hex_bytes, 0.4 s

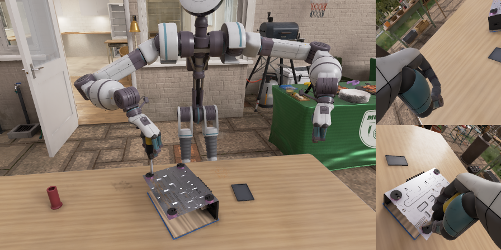R -165 548 925, -3 100 4, 73 5 -68, 24, tips 20 34 152, 34 77 154, 8 80 153. L 563 529 968, 0 100 0, 30 0 95, 0, tips 24 -51 133, 28 -65 135, 9 -54 87. Base. Camera 782, 0 42 91, 100 1 0

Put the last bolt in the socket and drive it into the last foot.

7DC80080A800800800ED7800800800800800800800800800800800800800800800FFF800800800800800800800800800800800800
